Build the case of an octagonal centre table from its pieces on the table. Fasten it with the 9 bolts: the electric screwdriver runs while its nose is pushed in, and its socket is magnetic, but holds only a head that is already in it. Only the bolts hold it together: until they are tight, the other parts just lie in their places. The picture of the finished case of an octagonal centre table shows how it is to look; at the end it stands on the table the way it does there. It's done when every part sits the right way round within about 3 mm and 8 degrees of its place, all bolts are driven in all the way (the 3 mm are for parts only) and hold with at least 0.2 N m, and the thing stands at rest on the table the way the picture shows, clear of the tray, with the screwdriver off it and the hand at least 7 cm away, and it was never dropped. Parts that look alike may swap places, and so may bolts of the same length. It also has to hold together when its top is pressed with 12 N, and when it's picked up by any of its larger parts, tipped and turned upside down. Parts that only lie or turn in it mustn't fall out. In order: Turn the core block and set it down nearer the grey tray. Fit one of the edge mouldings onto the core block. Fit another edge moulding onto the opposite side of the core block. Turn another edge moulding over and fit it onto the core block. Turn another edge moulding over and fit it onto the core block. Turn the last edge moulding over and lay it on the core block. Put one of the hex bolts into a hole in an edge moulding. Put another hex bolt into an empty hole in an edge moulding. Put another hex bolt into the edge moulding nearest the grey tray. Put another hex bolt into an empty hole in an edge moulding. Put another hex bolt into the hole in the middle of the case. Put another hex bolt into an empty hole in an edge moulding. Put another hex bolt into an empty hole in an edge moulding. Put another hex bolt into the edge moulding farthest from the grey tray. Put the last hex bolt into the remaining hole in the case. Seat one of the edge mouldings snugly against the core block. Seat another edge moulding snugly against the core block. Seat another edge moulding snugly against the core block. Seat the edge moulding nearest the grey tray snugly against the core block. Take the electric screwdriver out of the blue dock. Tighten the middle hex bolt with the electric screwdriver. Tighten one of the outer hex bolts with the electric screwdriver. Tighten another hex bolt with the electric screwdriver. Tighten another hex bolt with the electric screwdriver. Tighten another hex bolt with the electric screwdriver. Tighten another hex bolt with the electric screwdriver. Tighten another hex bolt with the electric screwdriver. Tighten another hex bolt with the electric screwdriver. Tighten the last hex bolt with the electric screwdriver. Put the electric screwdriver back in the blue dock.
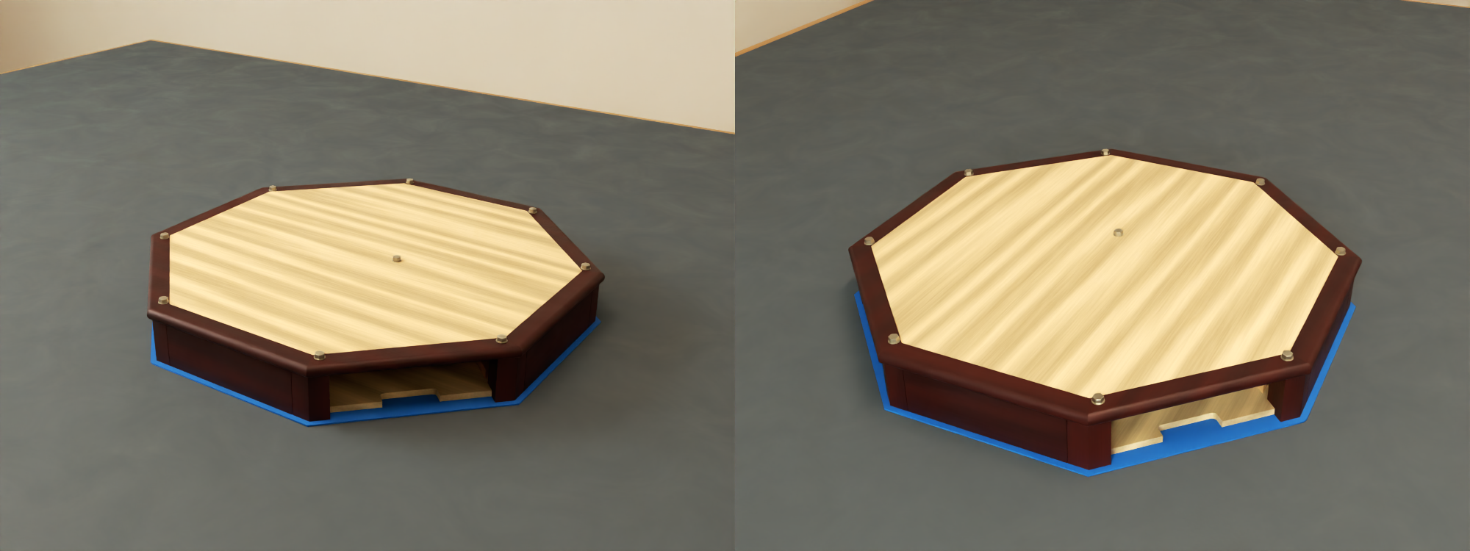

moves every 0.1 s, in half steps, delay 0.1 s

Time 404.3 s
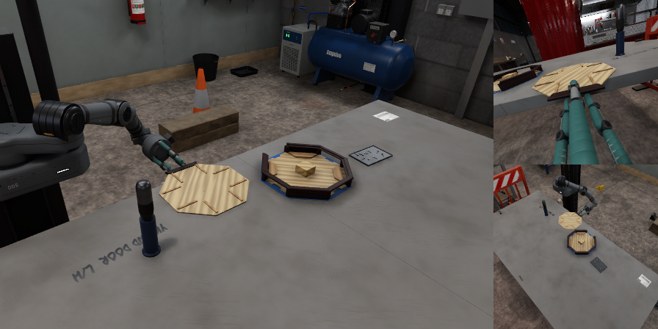C531 R448679533564500423434450444038e391637551

R513500483
R507500489
hold
hold
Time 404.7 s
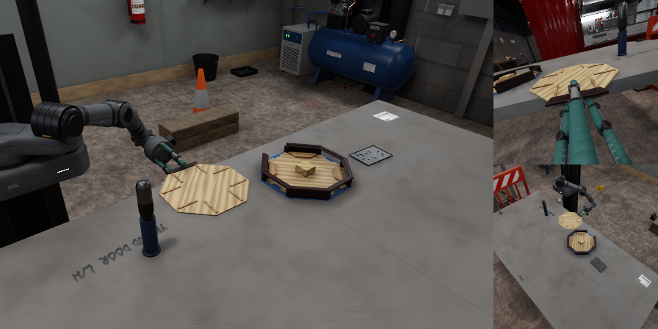C531 R450679530564500424434450444038e393636548

hold
hold
hold
R500500500500500500462
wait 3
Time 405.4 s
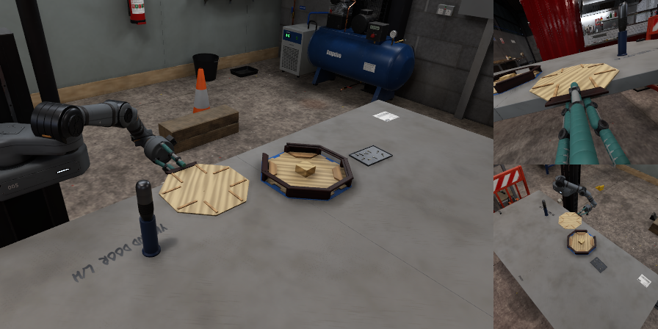C531 R450679530564500424434450444022e393636548

hold
hold
hold
hold
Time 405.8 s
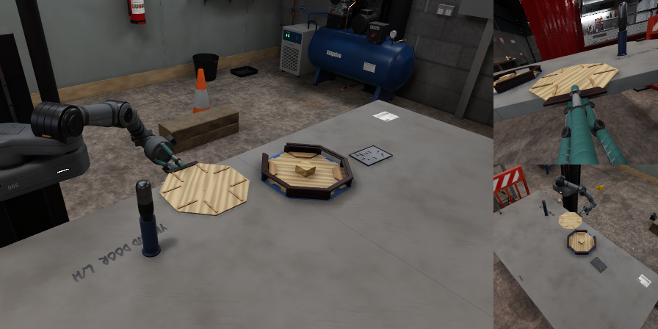C531 R450679530564500424434450444014e393636548

hold
R500500500
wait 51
R500496500
R500484500
R500472500
R500468500
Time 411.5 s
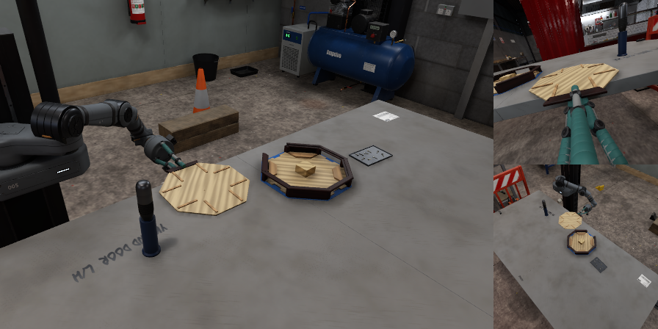C531 R451678530565501424434450444014e393635548

R500468500
R500466500
R502460496496502500500
R504446496496502504500
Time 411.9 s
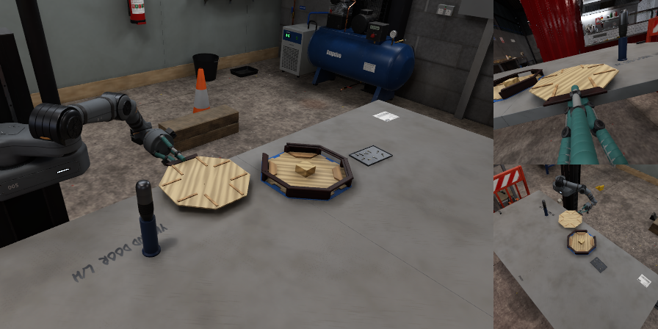C531 R451671530565501424434450444014e393628547

R504428494497500508500
R503412492495500512500
R507402487493500517500e502408472
R513400485494500527500
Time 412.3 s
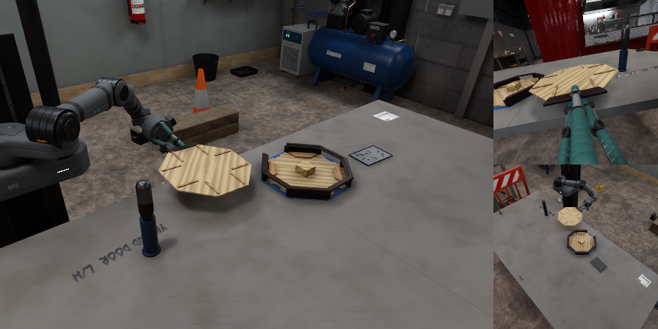C531 R451656529565505424439444444014e393612544

R515402483496498534500
R518404479499496542500
R520402476499494546500
R520404476501492546500e507400433
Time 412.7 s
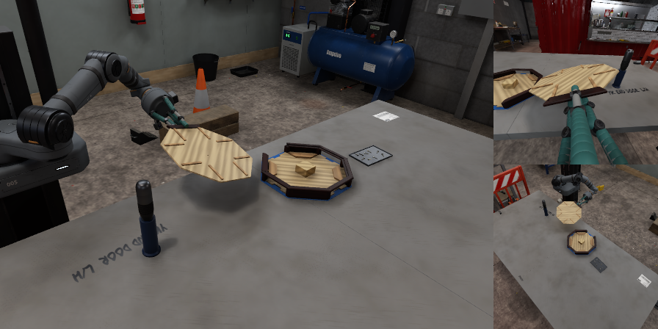C531 R455635526564522426458429443014e394587533

R520410476501488546500
R520422478503486546500
R520430478503484546500
R519436481505480546500e510448447
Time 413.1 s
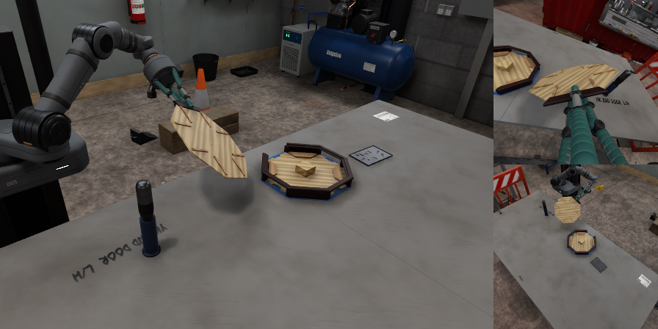C531 R459615520557547433492422438014e396566518

R518440479507476546500
R518442479507474544500
R517446481507472542500
R517456481507468540500
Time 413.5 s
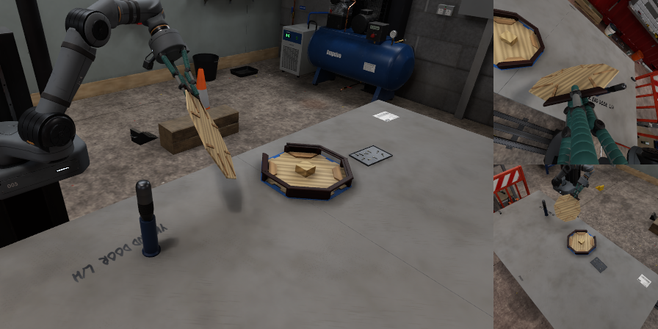C531 R463602516545571446531431435014e399555506

R517468481505464538500e521492484
R517484481501458536500
R517498483496454534500
R515502483496452530500
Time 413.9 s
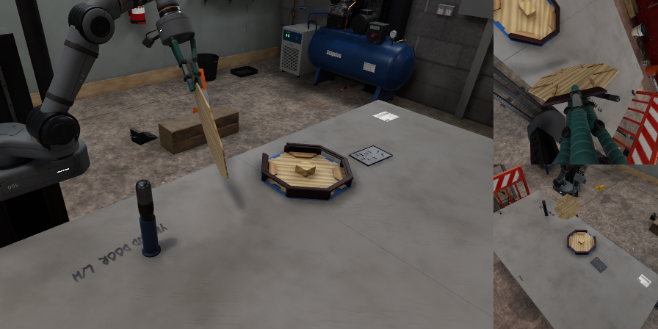C531 R467595511533586461567450445014e403553502

R513502485494452527500
R513498485485452519500
R511498489475452512500
R509496489468452506500
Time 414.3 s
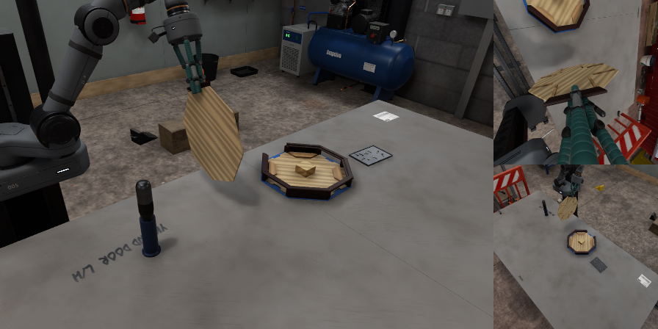C531 R470596508527591467591465477014e407552500

R507496489464454505500
R507504489462458505500
R506516494460462503500
R502534498456466499500
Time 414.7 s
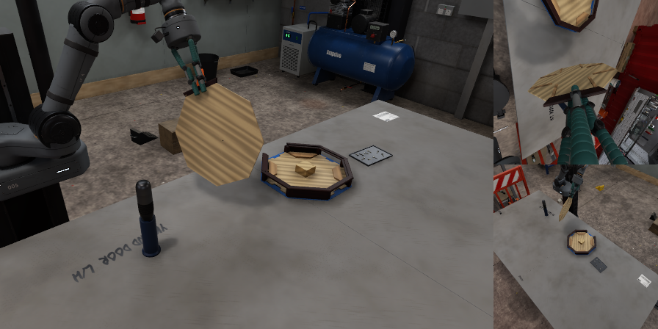C531 R472596506537582455593468519014e403551500

R498548500454470497500
R498556500454474499500
R498558500452478500500
R498558502450480502500
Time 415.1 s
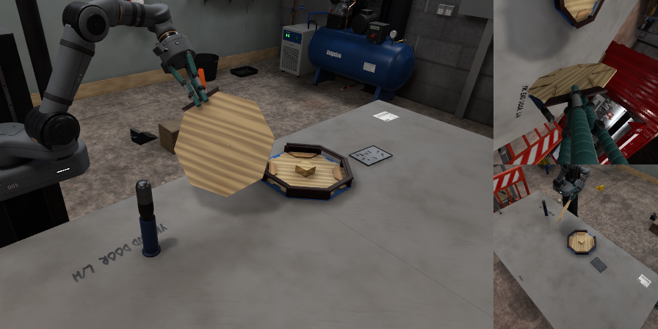C531 R472605505551562440584479550014e399552503

R496558504450482504500
R494564504450484506500
R494568504448486506500
R496572504446488508500e521576571
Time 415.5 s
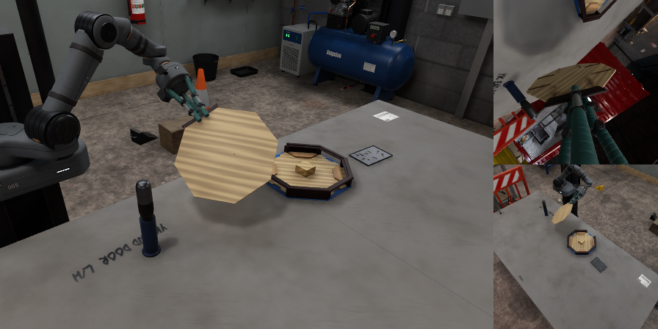C531 R472619506560537429576503565015e401561516

R496574502447490510500
R496574502449492512500
R496566504453496511500
R496550504465498509500
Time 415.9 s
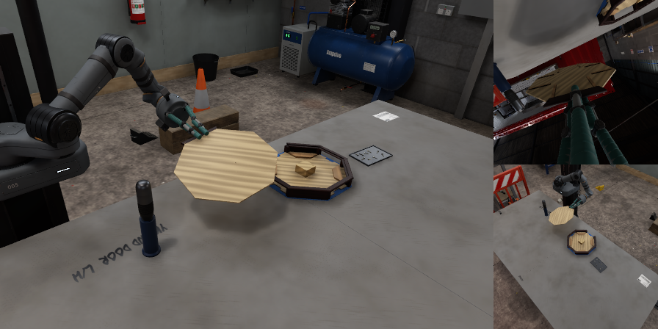C531 R471635507564511424569535563015e407580532

R496532500476498506500
R498514498
hold
hold
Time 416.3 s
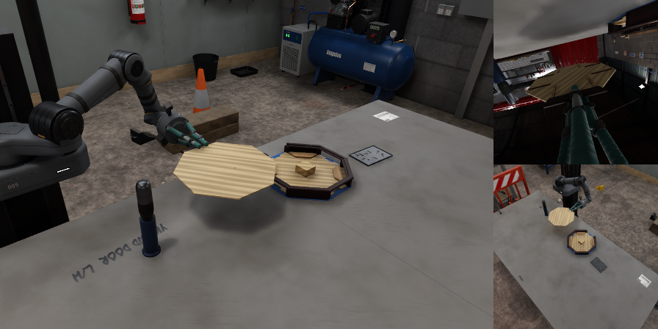C531 R470643507565500424566550556015e409591540

hold
R498498500498500498500
hold
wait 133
B500502500
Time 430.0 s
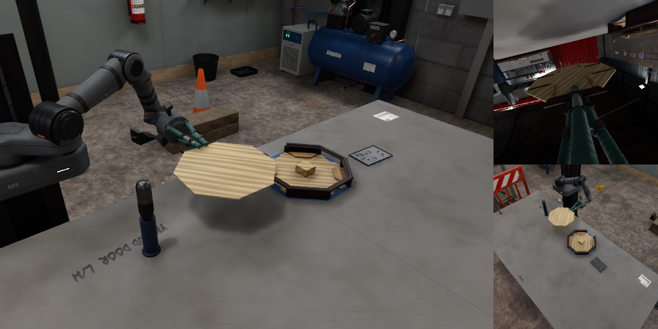C531 R470643507565500424566550556015e409591540

B500508500
B500519500
B500531500
B500541500
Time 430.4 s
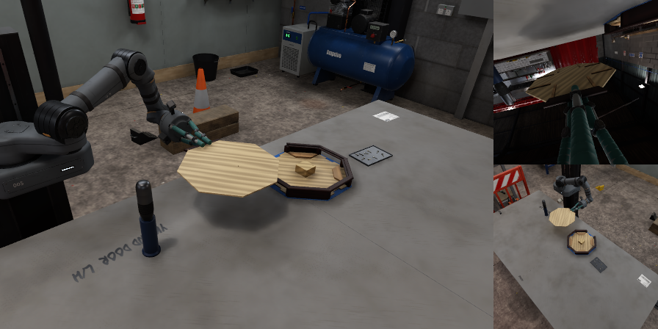C531 R474643511565500424566550556015e412591542

B500549500
B500556500
B500561500
B500565500
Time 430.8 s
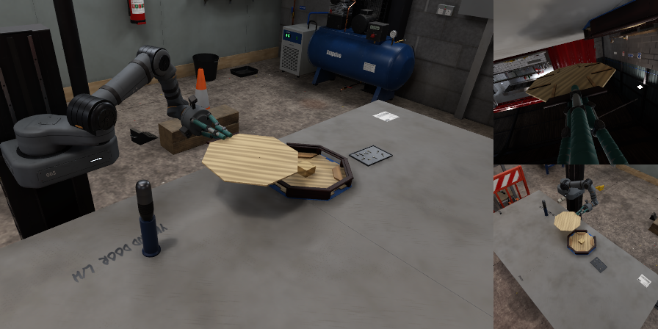C531 R491643526565500424566550556015e428591556

B500566500
B500565500
B501562500
B501557500
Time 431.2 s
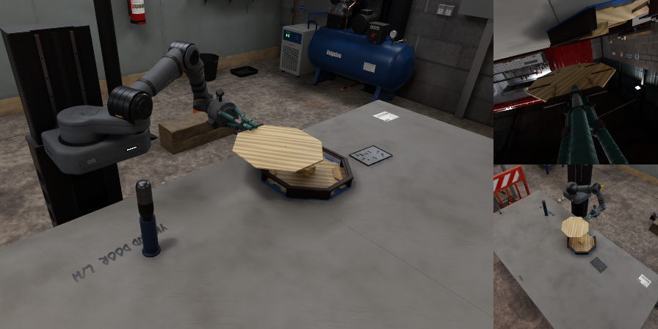C531 R513643545565500424566550556015e449591575

B500551500
B500543500
R498498498 B500534500
B500523500
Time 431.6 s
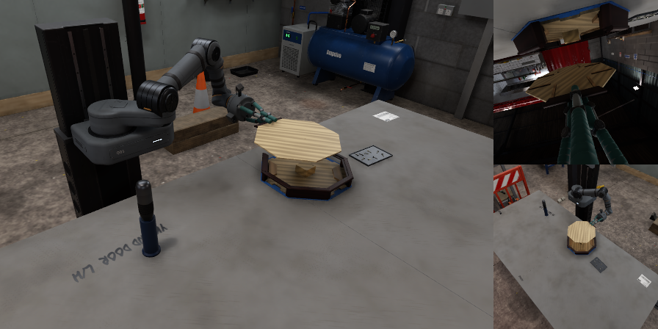C531 R529643559565500424566550556015e467591589

B500512500
hold
hold
hold
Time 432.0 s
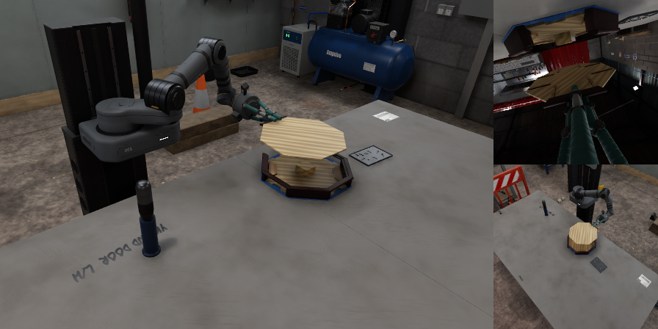C531 R533643562565500424566550556015e472591594

hold
hold
hold
hold
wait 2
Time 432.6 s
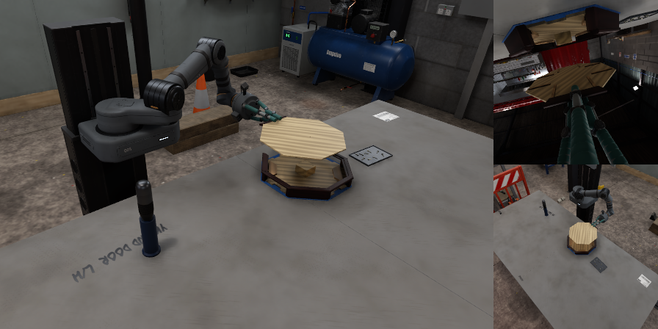C531 R533643561565500424566550556015e472591594

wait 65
R500504500
R504522496500498500500
R507542489502494502500
R509554485502494502500
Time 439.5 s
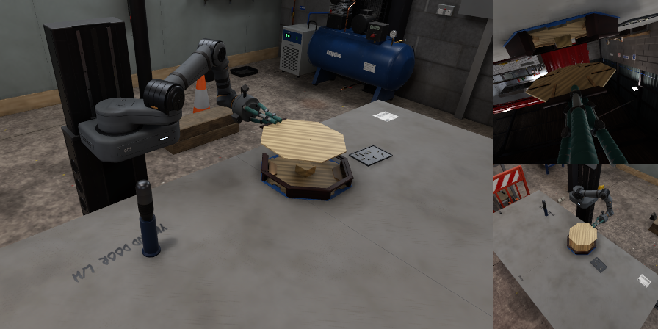C531 R533646561566501425565550557015e472592594

R509556487502494502500
R507552491502494502500
R506544494502496502500
R504532496
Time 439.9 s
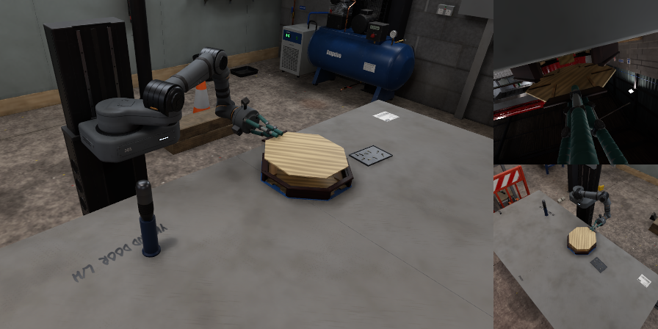C531 R535658558569504428562549561015e473600593

R502524496
hold
R500502500
hold
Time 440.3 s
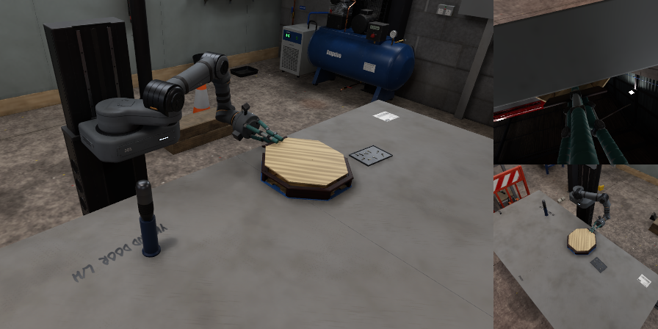C531 R536663558569505428561549562015e474604594

hold
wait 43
R500502500
R500508498
R502510498
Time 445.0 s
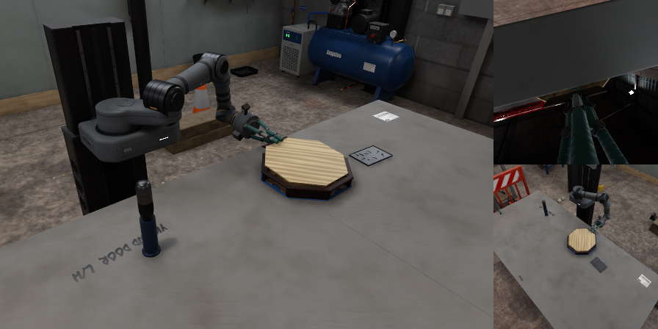C531 R536663558569505428561549562015e474604594

R502508498
R500504500
hold
R500500500
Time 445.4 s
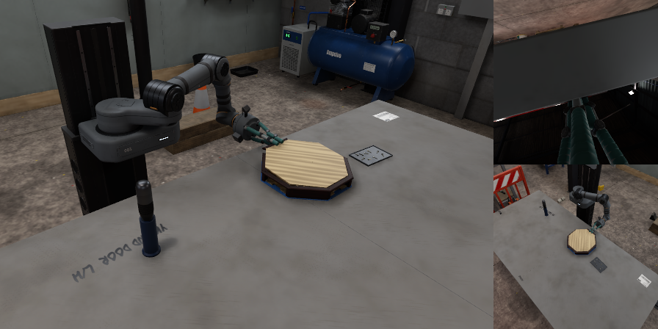C531 R536665558569505428561549562015e475606594

R500500500500498498505
hold
R500498500500500500507
hold
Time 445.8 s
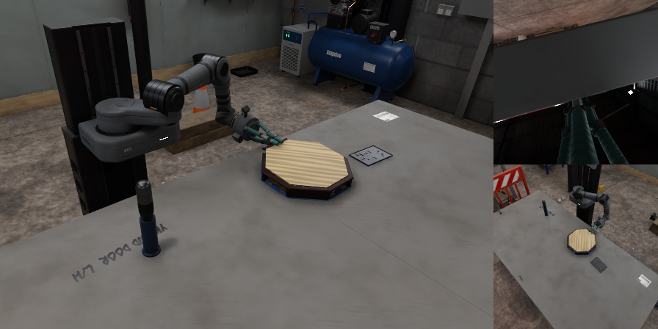C531 R536665558570505428561549562015e474606594

hold
R500500498
R502500496
hold
R504498496
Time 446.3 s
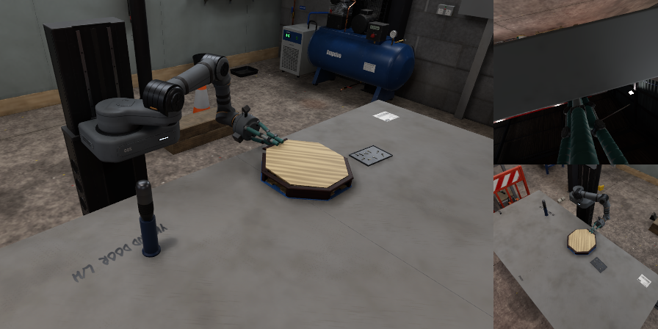C531 R536665557569505428561549562015e475606593

R504498496
R504500496
R504500496
hold
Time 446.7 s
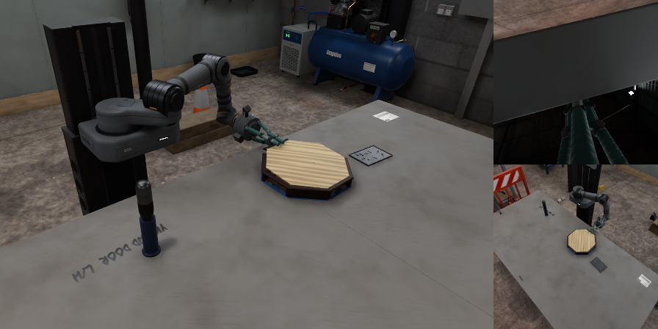C531 R537665557569505428561549562015e475606593

hold
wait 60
R502504496498500498500
R502508496
R502510496496500498500
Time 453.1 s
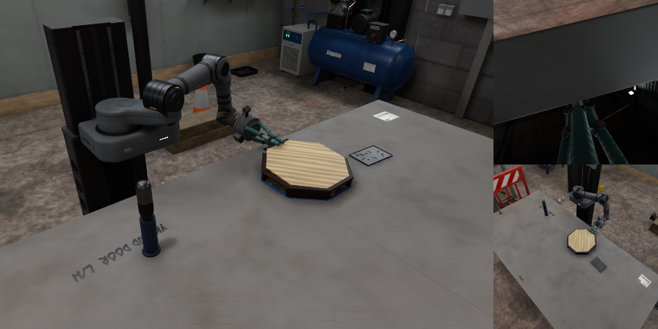C531 R537665557569505428561549562015e475606593

R502510496496500498500
R502510496496500498500
R502508496496500498500
R502506496
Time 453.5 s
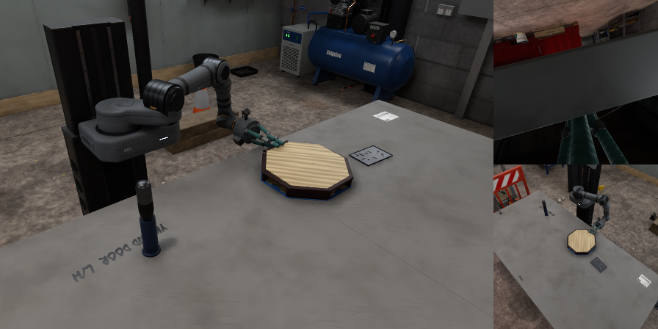C531 R537667557570502428562550561015e476610594

R502506496498500498500
R502506496
R502506496498502498500
R504506496498502498500
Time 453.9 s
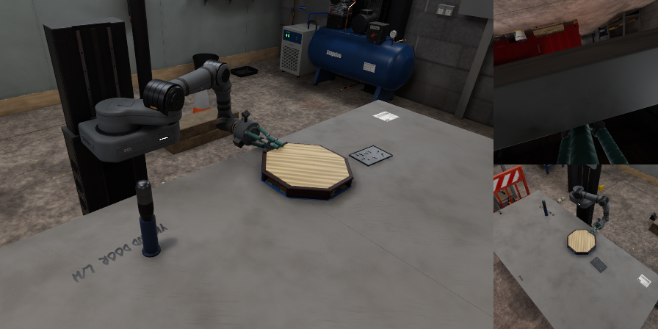C531 R537668557570500428562550561015e476612594

R504506496498500498500
hold
hold
hold
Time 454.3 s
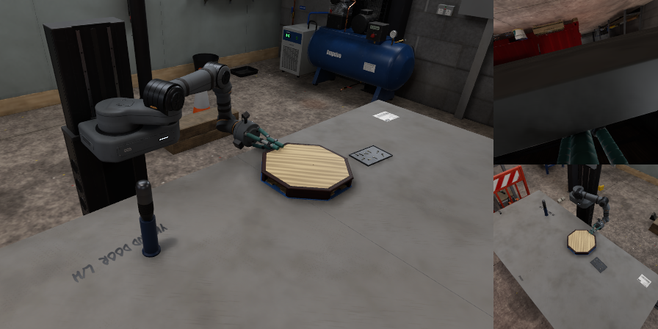C531 R537669557570499428563550560015e476614595

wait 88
R502500496498500498490
R502500496498500500514
R502500496498500500505
hold
R502504498498500498500
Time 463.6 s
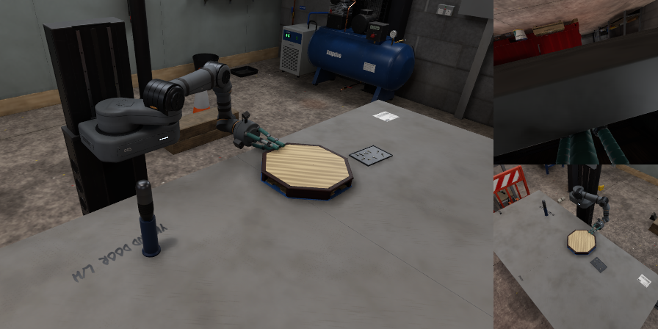C531 R537669557570500428562550560024e476613594

hold
R502502500498500498505
hold
hold
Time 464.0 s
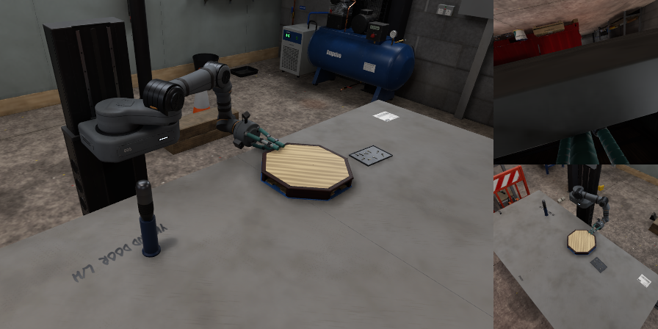C531 R537669556570500428562550560020e476613594

hold
hold
R494502506
R485502517
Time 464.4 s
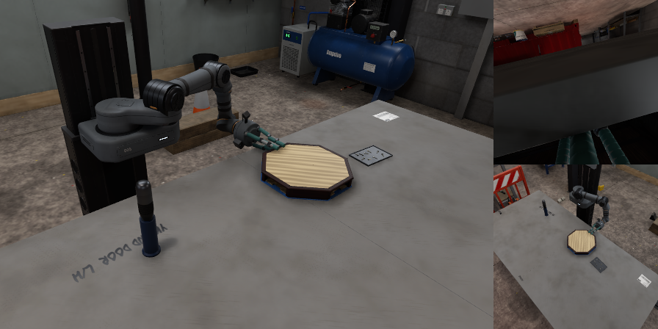C531 R537669556570500428562550560024e476613594

R474502528498500498505
R467500537498500498509
R472486530
R483466519500500498520
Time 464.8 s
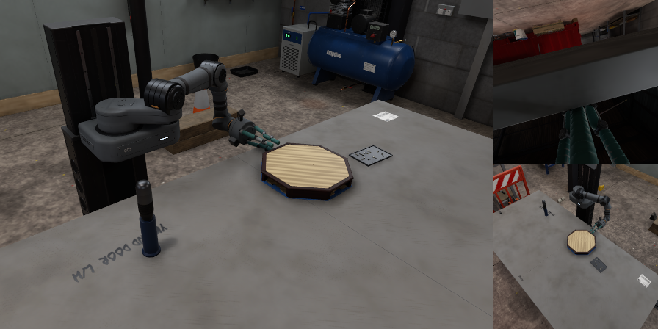C531 R531669562570499428562550560025e472614599

R489442511
R490422505500500500532
R494418500502502500500e488424479
R498422498506502500520
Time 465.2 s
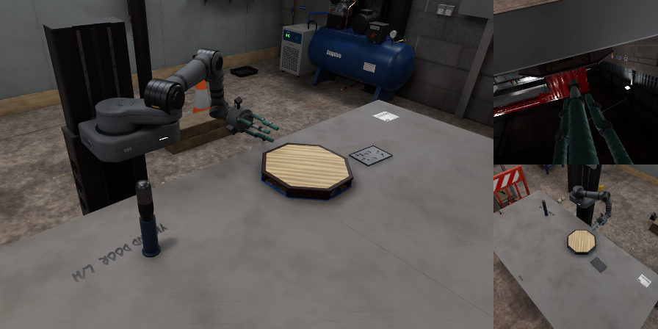C531 R529655564570500429562550560045e469603599

R499436492514502501500
R499454484524502502500
R498474474536504503500
R500488466547506507500
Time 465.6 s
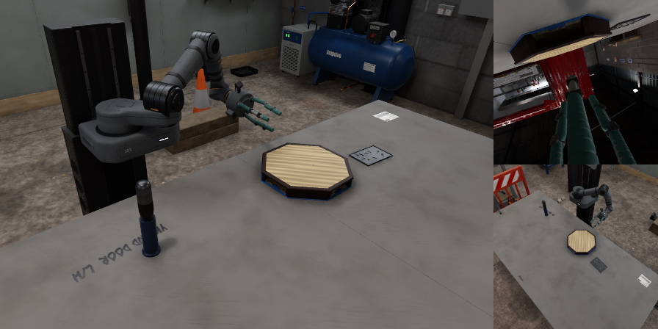C531 R529643562569512429562541567060e466585591

R501496462553508508500
R499500462555512508500
R499502462553514510500
R499500464553516510500
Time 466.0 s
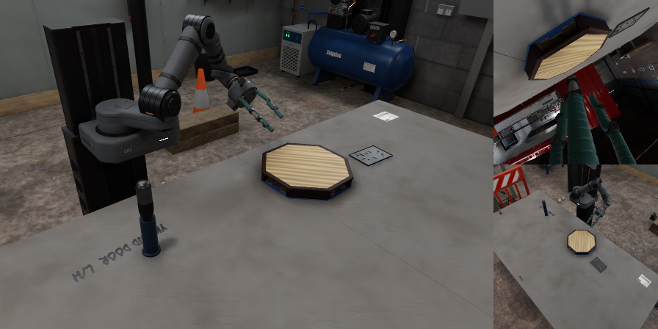C531 R529642554563543435565517574060e464568571

R499500464553520512500
R499500462551522514500
R499498462549524514500
R499498462549526516500
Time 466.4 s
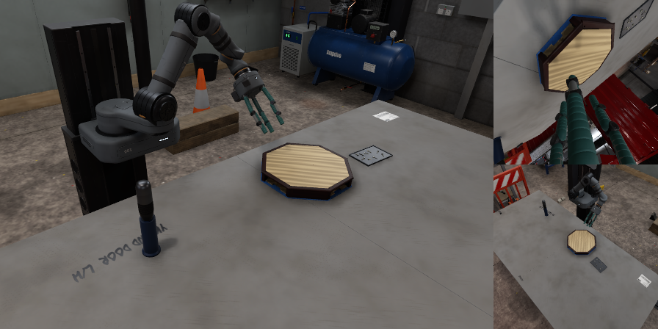C531 R528642545548571449576496565060e462556550

R499498464547526519500
R499498464545528519500
R497496464544530521500
R497496464542530523500
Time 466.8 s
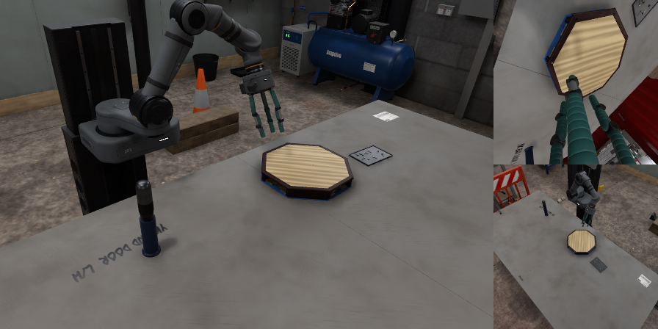C531 R528642537529591469589487544060e461551532

R498498466538532525500
R498498468536532525500
R498498474530526522500
R499498480521518516500
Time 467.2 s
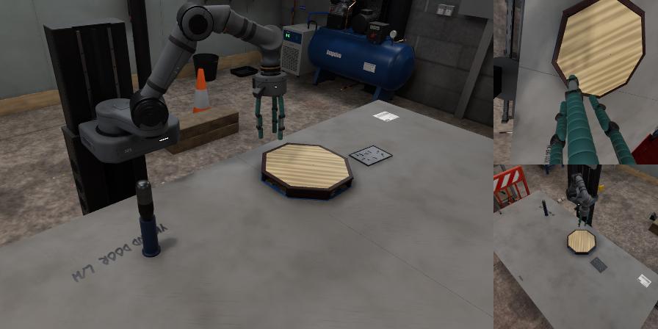C531 R527641530506600492598495519060e467552521

R499498490511510509500
hold
hold
R500500500500500500500
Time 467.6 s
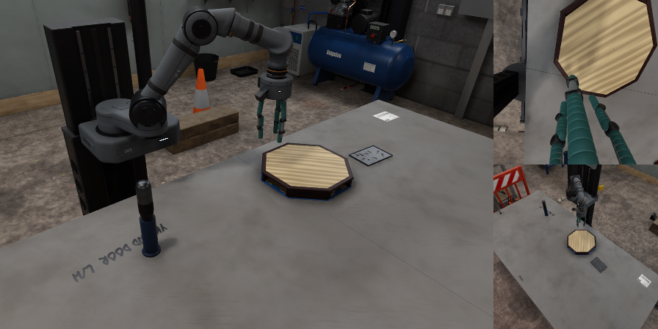C531 R527641528500600500599500513060e470554517

hold
hold
hold
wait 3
B500503500
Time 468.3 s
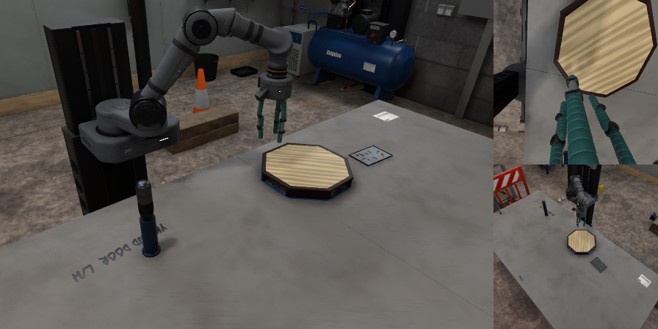C531 R527641528500600500599500513060e471554517

B500509500
B500516500
B500522500
B500528500
